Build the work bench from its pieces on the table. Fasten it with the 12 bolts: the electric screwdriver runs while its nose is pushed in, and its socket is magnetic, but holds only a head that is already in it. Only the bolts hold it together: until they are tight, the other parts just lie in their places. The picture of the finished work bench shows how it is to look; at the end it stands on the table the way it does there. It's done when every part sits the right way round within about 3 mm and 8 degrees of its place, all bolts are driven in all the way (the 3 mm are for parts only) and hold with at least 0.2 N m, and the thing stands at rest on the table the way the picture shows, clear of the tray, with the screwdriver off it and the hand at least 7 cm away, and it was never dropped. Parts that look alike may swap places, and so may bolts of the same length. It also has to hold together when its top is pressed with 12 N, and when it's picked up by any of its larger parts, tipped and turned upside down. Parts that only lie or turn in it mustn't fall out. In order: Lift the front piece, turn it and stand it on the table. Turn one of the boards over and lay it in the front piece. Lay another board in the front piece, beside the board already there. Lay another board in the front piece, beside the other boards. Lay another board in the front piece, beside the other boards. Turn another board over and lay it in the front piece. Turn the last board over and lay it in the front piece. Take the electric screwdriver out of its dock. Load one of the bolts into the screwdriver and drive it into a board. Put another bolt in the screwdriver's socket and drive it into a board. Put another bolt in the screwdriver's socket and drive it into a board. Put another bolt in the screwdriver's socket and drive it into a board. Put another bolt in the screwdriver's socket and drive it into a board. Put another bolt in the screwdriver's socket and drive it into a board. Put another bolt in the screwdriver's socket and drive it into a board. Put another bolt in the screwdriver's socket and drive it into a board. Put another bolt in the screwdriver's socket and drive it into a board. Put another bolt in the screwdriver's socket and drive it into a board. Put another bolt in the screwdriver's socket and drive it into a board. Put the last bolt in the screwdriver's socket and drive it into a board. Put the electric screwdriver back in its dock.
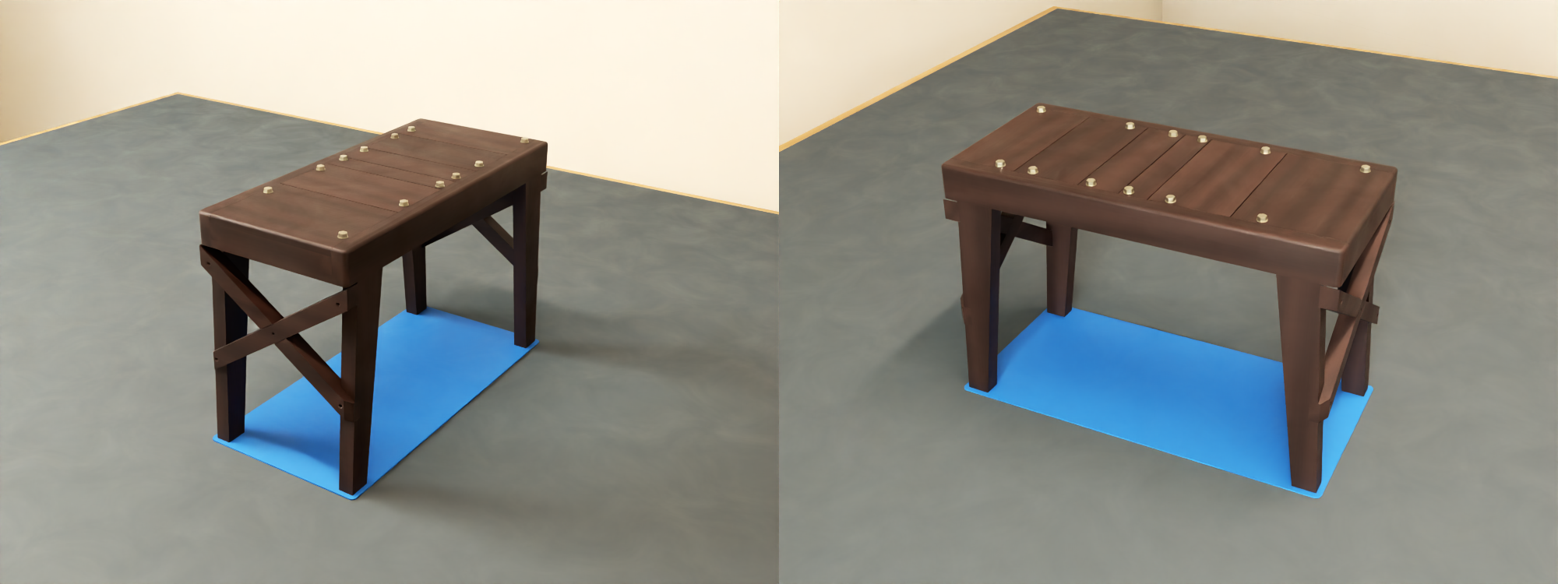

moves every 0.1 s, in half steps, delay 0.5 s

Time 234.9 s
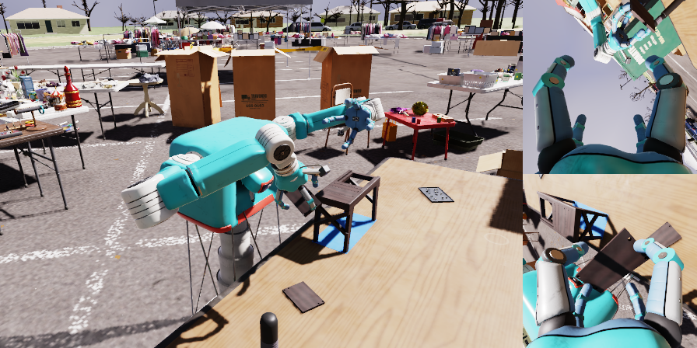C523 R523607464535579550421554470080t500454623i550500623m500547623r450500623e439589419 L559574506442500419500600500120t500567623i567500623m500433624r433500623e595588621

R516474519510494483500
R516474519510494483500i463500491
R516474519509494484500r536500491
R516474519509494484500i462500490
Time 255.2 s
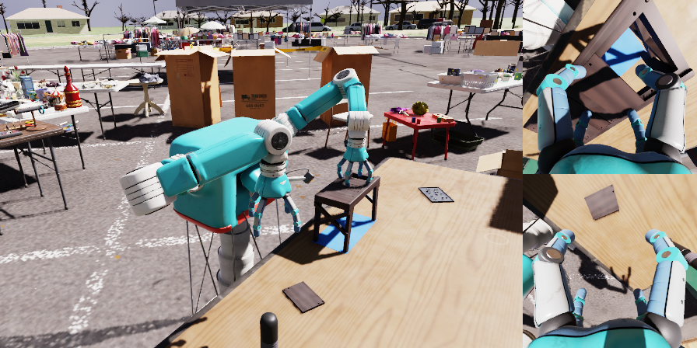C523 R503617445500600501441500419120t500434623i567500623m500567623r434500624e438583420 L580636552501600501560499580102t500558623i541500624m500443623r458500624e584561621

Li518500496r487500497
Li505500499r498500500
Li497500501r504500501
Li494500502
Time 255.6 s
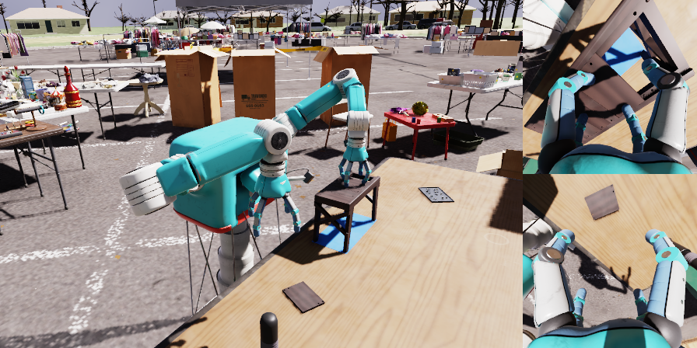C523 R503617445500600501441500419120t500434623i567500623m500567623r434500624e438583420 L580636552501600501560499580110t500562623i547500625m500438623r452500625e584561621

hold
hold
hold
hold
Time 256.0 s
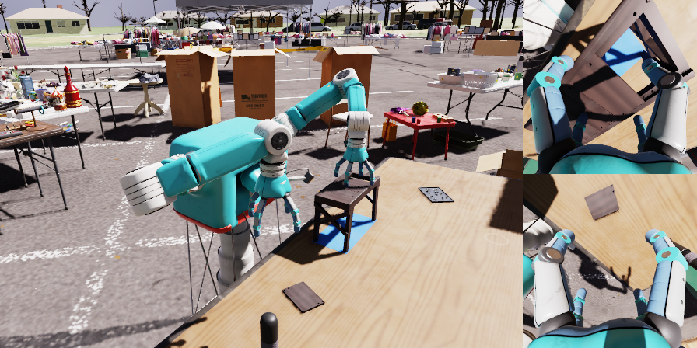C523 R503617445500600501441500419120t500434623i567500623m500567623r434500624e438583420 L580637552501600501560499580110t500562623i567500622m500438623r435500622e584561621

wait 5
L499492502t500501500i501500500m500499500r499500500
L499486502
L498478499t500505500i505500500m500495500r495500500
L498468499
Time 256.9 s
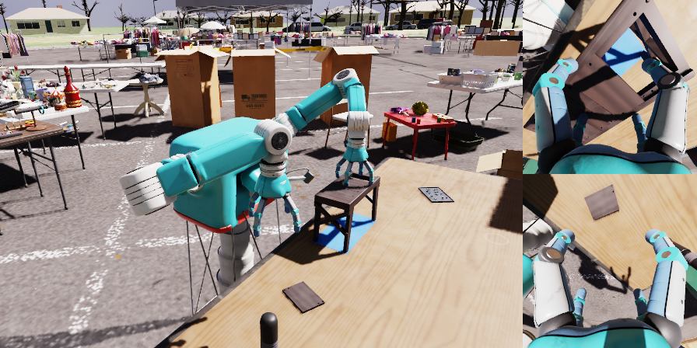C523 R503617445500600501441500419120t500434623i567500623m500567623r434500624e438583420 L580636552501600501560499580110t500562623i562500623m500438623r438500623e584561621

L499464502t500505500i505500500m500495500r495500500
L499470502
L499478502
hold
hold
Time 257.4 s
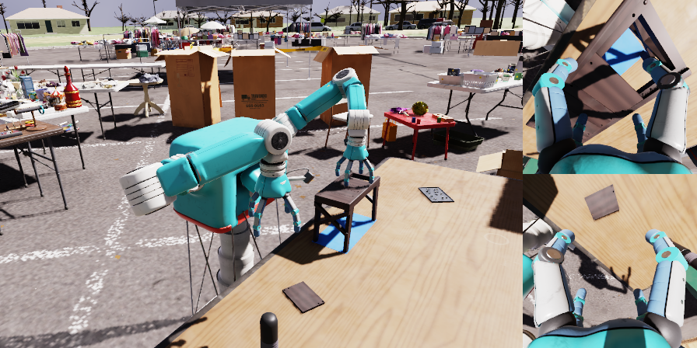C523 R503617445500600501441500419120t500434623i567500623m500567623r434500624e438583420 L580634552501600501560499580116t500565623i565500623m500435623r435500623e583560622

hold
hold
hold
hold
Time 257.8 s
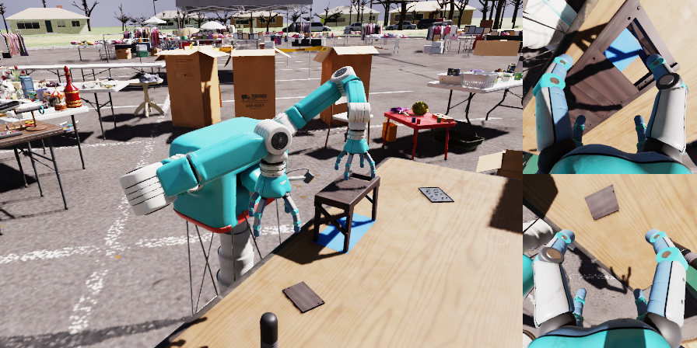C523 R503617445500600501441500419120t500434623i567500623m500567623r434500624e438583420 L580628552501600501560499580124t500569623i569500623m500431623r431500623e582559623

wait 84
R499498502
R500504503 L502492504
R506512505500504500500 L507488507
R512528507500508500500 L511480515
R517544510500510500500 L516472522499500502500
R522560514500514500500 L522464528
R528572516500518500500 L523462529
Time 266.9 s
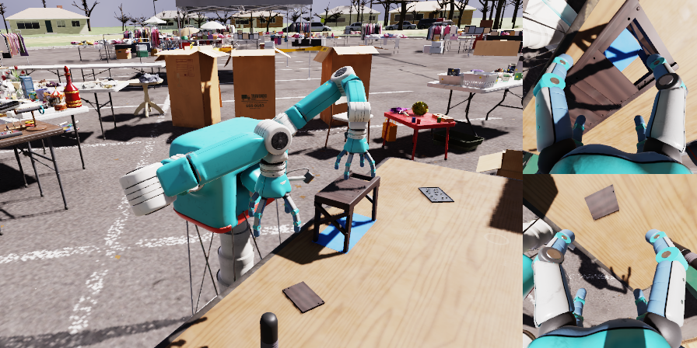C523 R503617445500600501441500419120t500434623i567500623m500567623r434500624e438583420 L580628552501600501560499580124t500569623i569500623m500431623r431500623e582559623

R531582515498520499500e532530496 L522464528
R531586515498522499500 L518468523
R531586518500522500500 L511478518500500500500
R533586519500520500500 L507484510
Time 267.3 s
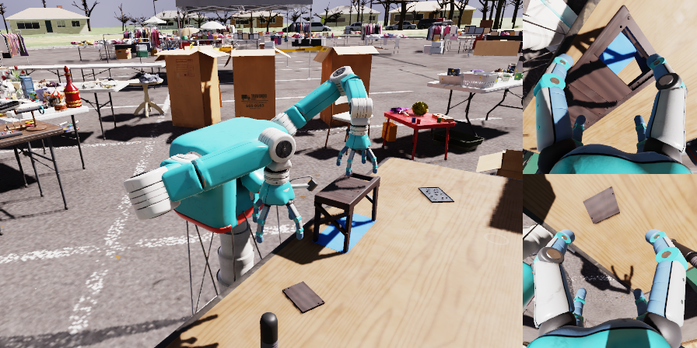C523 R507625446499600501436500423120t500434623i567500623m500567623r434500624e442587419 L583624556500600501560499580124t500569623i569500623m500431623r431500623e581560629

R533586516500520500500
R531582515500520500500
R525574513500516497500 L499496502
R522566511500514497500
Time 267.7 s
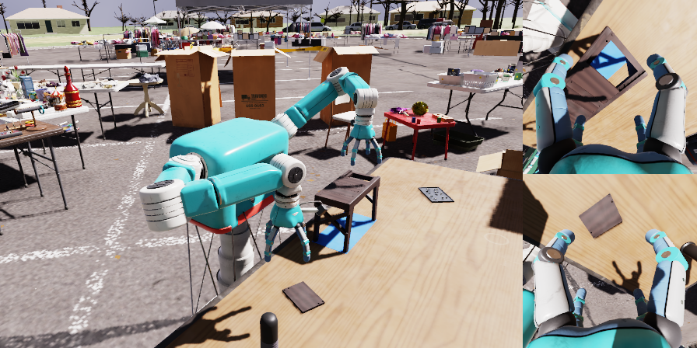C523 R513644450499600500425499434120t500434623i567500623m500567623r434500624e450595419 L588618561500600500560500580124t500569623i569500623m500431623r431500623e579561634

R514552508498510499500
R508540506500506500500
R505524504
R502510501
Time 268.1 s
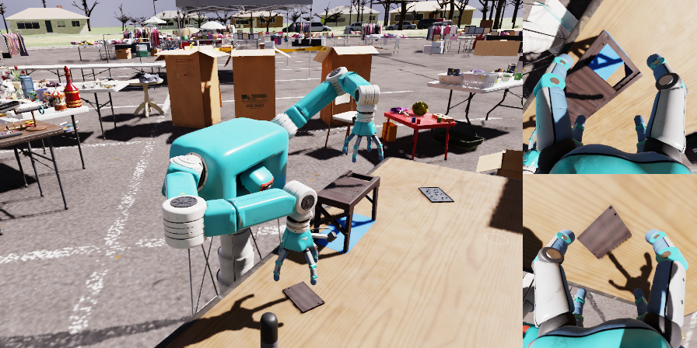C523 R521663453499600500416499446120t500434623i567500623m500567623r434500624e458605420 L589617562500600500560500580124t500569623i569500623m500431623r431500623e579561634

R499502502
hold
hold
hold
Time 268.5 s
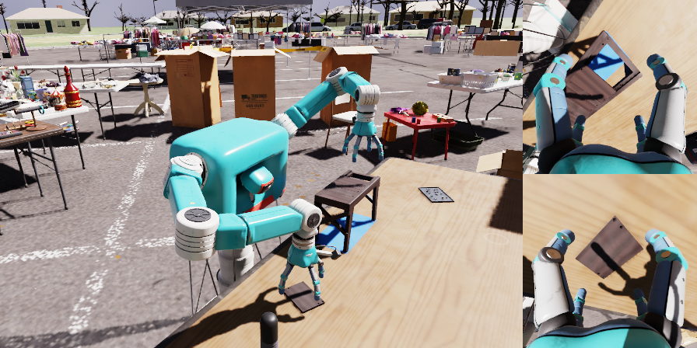C523 R524674455499600500412499452120t500434623i567500623m500567623r434500624e461611420 L589616562500600500560500580124t500569623i569500623m500431623r431500623e579561634

hold
hold
hold
hold
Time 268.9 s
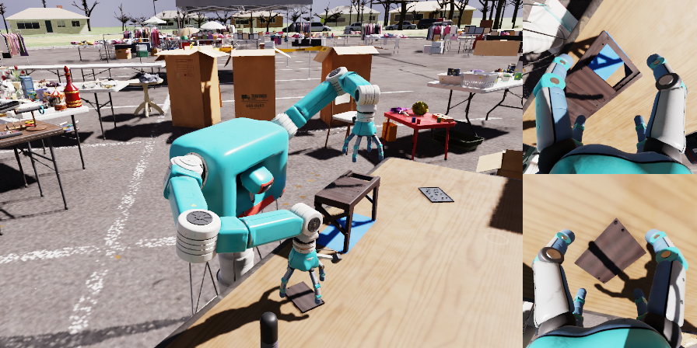C523 R524675455499600500413500451120t500434623i567500623m500567623r434500624e461611421 L589616562500600500560500580124t500569623i569500623m500431623r431500623e579561634

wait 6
R500502500
R500508500
R500514503
R502520504
R502522501
R500518500
R499514502
R499510502
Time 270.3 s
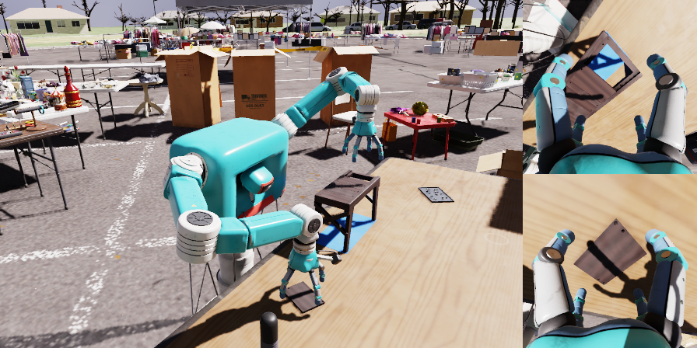C523 R524677455499600500413500451120t500434623i567500623m500567623r434500624e461612421 L589616562500600500560500580124t500569623i569500623m500431623r431500623e579561634

R499504502
R499500502
hold
hold
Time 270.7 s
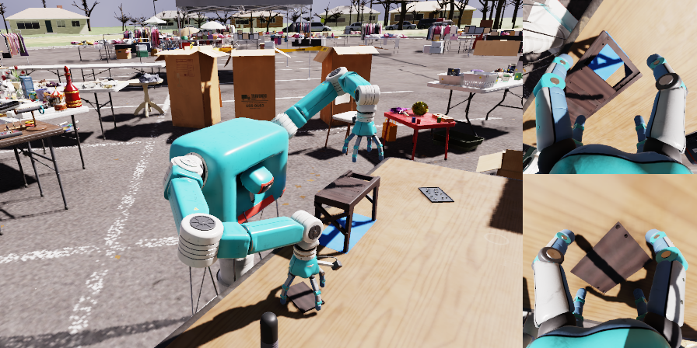C523 R524682455499600500413500451120t500434623i567500623m500567623r434500624e462615421 L589616562500600500560500580124t500569623i569500623m500431623r431500623e579561634

hold
hold
hold
Rt500508500i491500500m500492500r507500500
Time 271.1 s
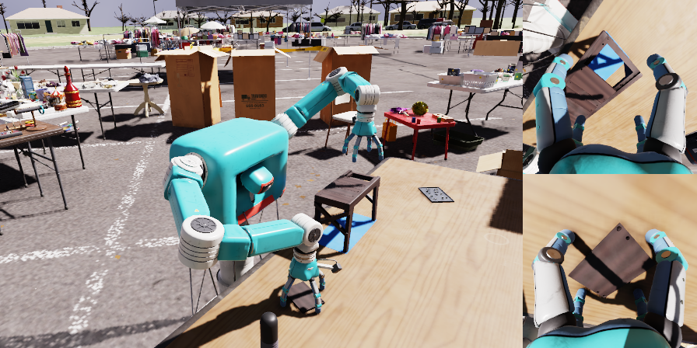C523 R524684455499600500413500452120t500434623i567500623m500567623r434500624e462616421 L589616562500600500560500580124t500569623i569500623m500431623r431500623e579561634

R499494502t500512500i487500500m500488500r511500500
Ri488500500m500489500
Rt500507500i488500500m500489500r510500499
Rt500504500i500500501m500490500r498500500
Rt500504500i501500500m500496500r498500500
Rt500505500m500496500
Rt500498500i497500500r503500500
Rt500501500i489500500m500490499r512500500
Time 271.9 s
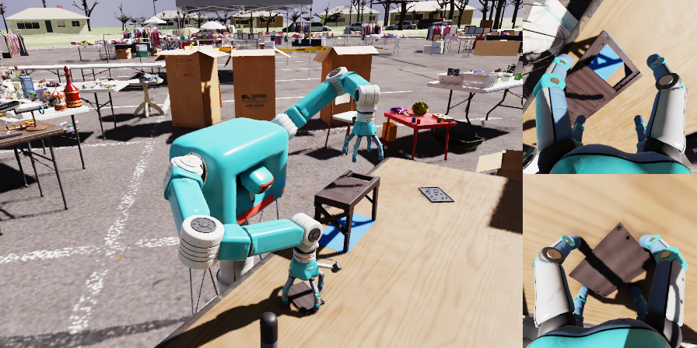C523 R524683455499600500413500452098t500445623i557500623m500556623r442500624e462616421 L589616562500600500560500580124t500569623i569500623m500431623r431500623e579561634

Rt500505500i482500500m500484498r519500500
Rt500509500i480500500m500483498r520500500
Rt500506500i482500500m500488499r518500500
Rt500497500i490500501m500498500r509500501
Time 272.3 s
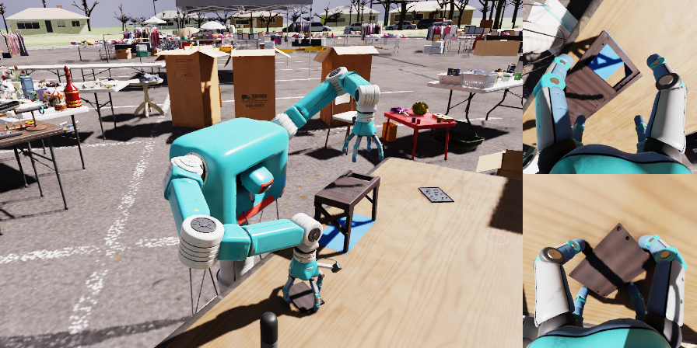C523 R524683455499600500413500452086t500450623i557500623m500549623r441500623e462616421 L589616562500600500560500580124t500569623i569500623m500431623r431500623e579561634

Rt500501500i490500500m500495500r510500500
Ri488500500m500493499r512500500
Rt500505499i487500499m500492498r514500499
Rt500498500i497500500m500510501r505500500
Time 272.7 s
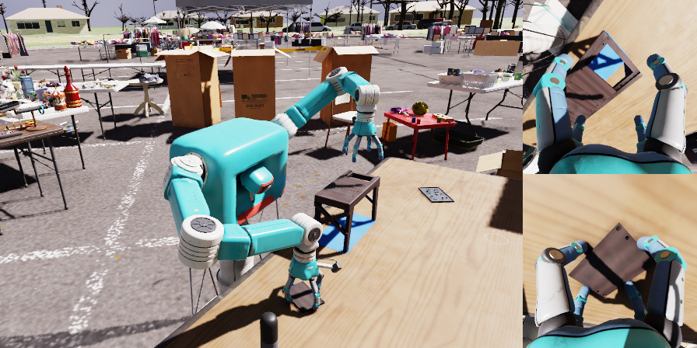C523 R524682455500600500413500452070t500455623i552500623m500538622r448500623e462615421 L589616562500600500560500580124t500569623i569500623m500431623r431500623e579561634

Rt500497500m500512501r506500500
R499502502i496500500m500514500r507500500
R500500500i495500500m500508500
R500494500m500501500r508500500
R500486500i494500500m500497500r509500500e500486500
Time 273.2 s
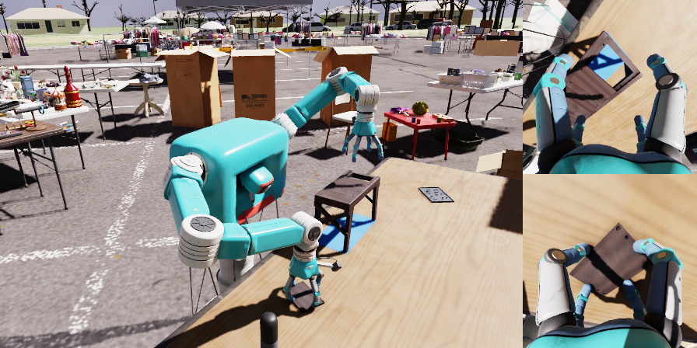C523 R524682455499600500413500452068t500457623i549500623m500538623r449500623e462615421 L589616562500600500560500580124t500569623i569500623m500431623r431500623e579561634

R500476500i493500500r510500499
R499472502i492500500
R497478500i491500500r510500499
R498482499i490500500r511500499
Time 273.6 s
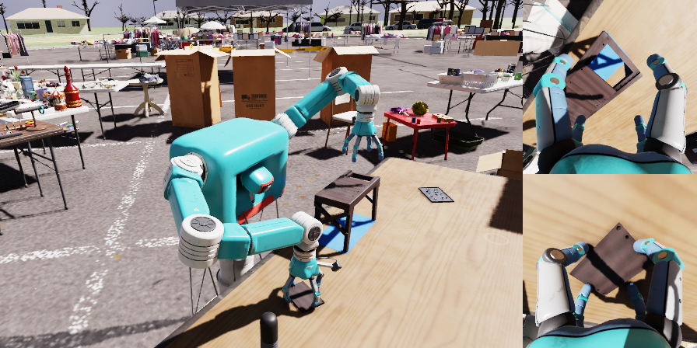C523 R524682455499600500413500452083t500453623i550500623m500550623r449500623e462615421 L589617562500600500560500580124t500569623i569500623m500431623r431500623e579561634

Ri489500500
Ri488500499r512500499
hold
Ri487500499
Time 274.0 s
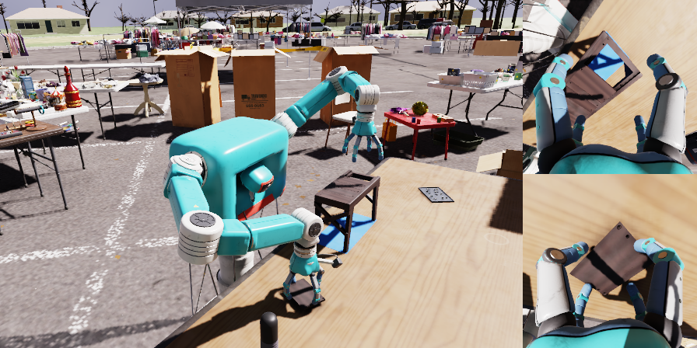C523 R524678455499600500413500451080t500453623i551500623m500547623r450500623e462612421 L589617562500600500560500580124t500569623i569500623m500431623r431500623e579560634

Ri486500499r513500499
R500492503i485500499 L496494499
R501484506i484500499r514500499 L495490494
R505472511500498500500i483500499 L489484485499500502500
R507458515501494498500i483500498r515500499 L483476475496500502500
R510442520502492497500i482500498r516500499 L479466465495500504500t500499500i499500500m500501500r501500500
